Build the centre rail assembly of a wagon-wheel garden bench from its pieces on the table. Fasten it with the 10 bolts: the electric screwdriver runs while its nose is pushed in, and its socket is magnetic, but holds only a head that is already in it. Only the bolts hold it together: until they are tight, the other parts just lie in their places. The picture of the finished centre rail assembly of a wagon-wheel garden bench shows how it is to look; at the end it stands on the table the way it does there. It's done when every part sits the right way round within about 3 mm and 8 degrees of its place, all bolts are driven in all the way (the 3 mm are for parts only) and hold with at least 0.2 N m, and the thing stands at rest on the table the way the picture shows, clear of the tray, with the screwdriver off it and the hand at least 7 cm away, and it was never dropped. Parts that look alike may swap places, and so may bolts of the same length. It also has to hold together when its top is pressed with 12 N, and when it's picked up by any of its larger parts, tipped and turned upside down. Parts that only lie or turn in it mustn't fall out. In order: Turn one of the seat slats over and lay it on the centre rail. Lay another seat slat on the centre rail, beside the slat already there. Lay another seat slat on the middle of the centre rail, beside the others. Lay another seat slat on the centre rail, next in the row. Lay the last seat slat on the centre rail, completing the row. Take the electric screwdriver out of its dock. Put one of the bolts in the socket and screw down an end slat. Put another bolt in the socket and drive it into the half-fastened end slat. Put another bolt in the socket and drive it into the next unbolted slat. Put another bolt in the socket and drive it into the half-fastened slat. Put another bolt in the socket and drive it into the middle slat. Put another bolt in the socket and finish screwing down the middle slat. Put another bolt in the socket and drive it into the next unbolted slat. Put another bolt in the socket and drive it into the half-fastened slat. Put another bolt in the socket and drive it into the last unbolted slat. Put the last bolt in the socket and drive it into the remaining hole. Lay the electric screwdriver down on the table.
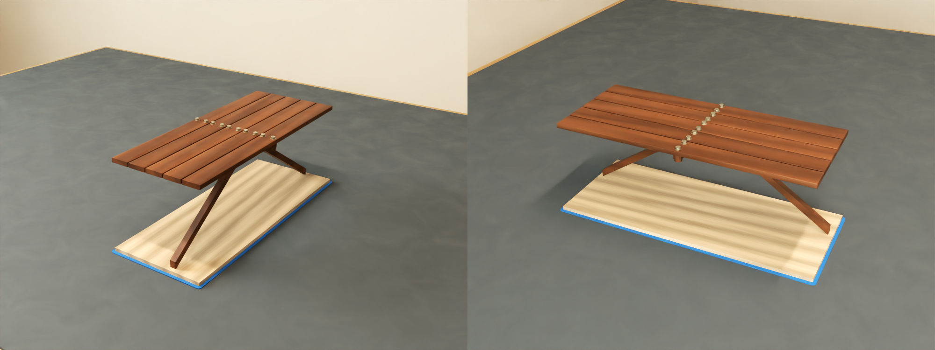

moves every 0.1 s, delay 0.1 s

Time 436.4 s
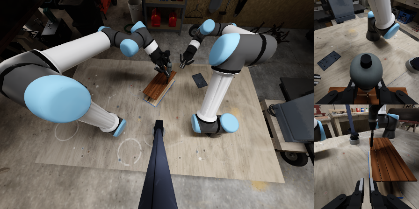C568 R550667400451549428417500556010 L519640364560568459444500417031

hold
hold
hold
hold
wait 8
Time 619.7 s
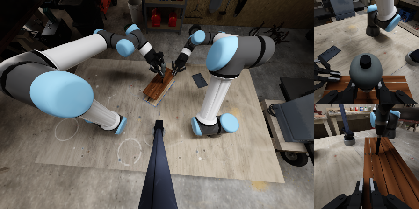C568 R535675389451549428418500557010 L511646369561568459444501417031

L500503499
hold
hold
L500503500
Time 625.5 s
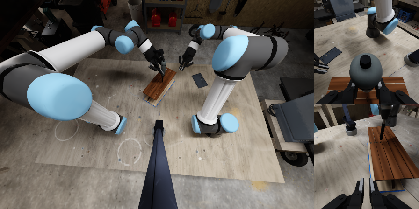C568 R553671397457568441421503561010 L511642369561569460444501417031

R530512501514503486500
R531512501513503486500
R531512501514504487500
R531512501514504487500
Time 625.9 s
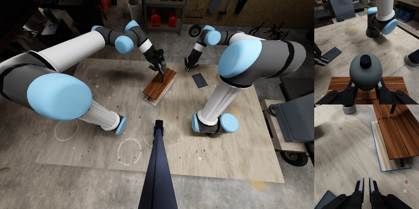C568 R566677397469585458426506567010 L511642369561569460444501417031

R531512501514504486500
R531512501514503486500
R531512501514503486500
R531512501513504487500
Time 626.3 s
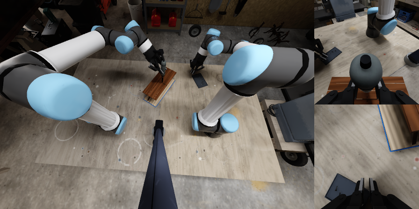C568 R578681398482595474430506571010 L511642369561569460444501417031

R531512501513504487500
R531511501514503486500
R531511501514503486500
R531511502514504486500
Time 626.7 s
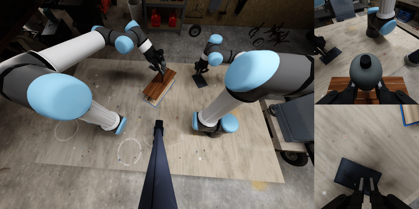C568 R593687398502600496436505577010 L511642369561569460444501417031

R531512501513504487500
R529511501513503487500
R526513501511503488500
R520516500509503491500
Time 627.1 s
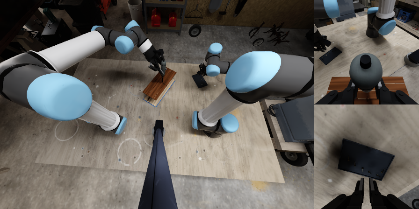C568 R604691399518598511440502580010 L511642369561569460444501417031

R511520500506501495500
R504521500502500497500
R501518499
R500511499
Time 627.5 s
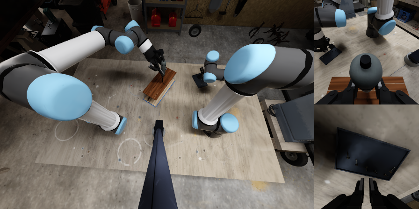C568 R609699399525595517442501581010 L511642369561569460444501417031

R500505500
hold
hold
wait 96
R500502500500501500500
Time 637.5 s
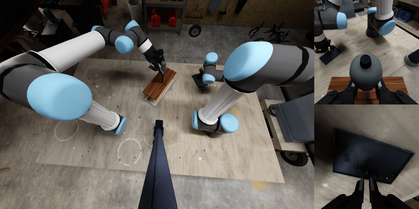C568 R609701399525595517442501581010 L511642369561569460444501417031

R500503500
R500505500500501500500
R500506500
R500507500
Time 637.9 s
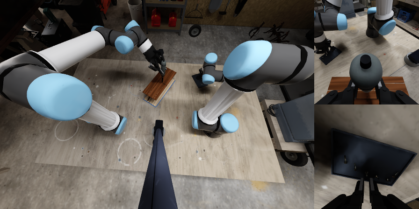C568 R609703399526595516443501582010 L511642369561569460444501417031

R500506500
R499505499
R500503500
R500501500
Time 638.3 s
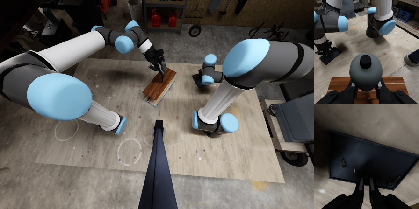C568 R608705399526595516443501582010 L511642369561569460444501417031

R500500500501500500490
hold
hold
hold
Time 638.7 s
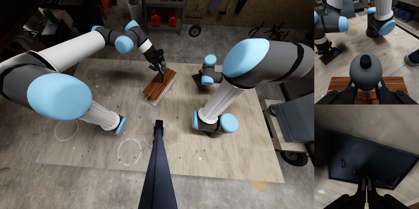C568 R608705399526595517443500582002 L511642369561569460444501417031

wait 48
R500499500 L500498500
R500495500 L500495500
R500490500 L502492501500499500500
R501483500 L510490503500497500500
R501477500 L518491506500495500500
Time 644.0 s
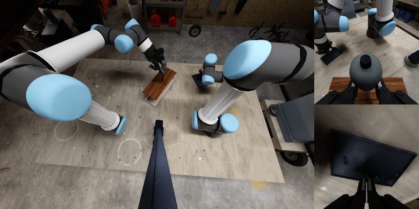C568 R609701399526595518443500582002 L513639370561569461446501416031

R500470501 L524491509500492500500
R497465501498501502500 L530491511500490499500
R491462499494502510500 L536490512500488499500
R486464498489503519500 L540490514500487499500
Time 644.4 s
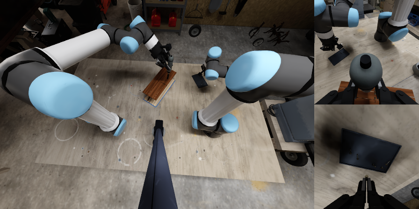C568 R607687399521597514444500583002 L525635374565569469457500410031

R482472497485504527500 L544488516501486499500
R479483497483505531500 L544487517501485498500
R477486497482505533500 L545487517501484498500
R478487497482505533500 L544487516500485498500
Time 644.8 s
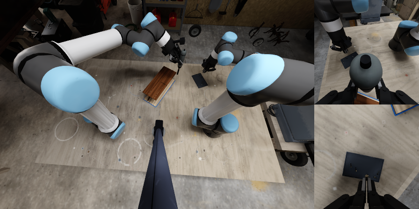C568 R599678398485599495450497586002 L542631380570569482474500403031

R478487497482506534500 L543488516500486499500
R478487498482506534500 L540489516501487499500
R478488498483505533500 L535493515501488499500
R479489499484505531500 L530499513501491499500
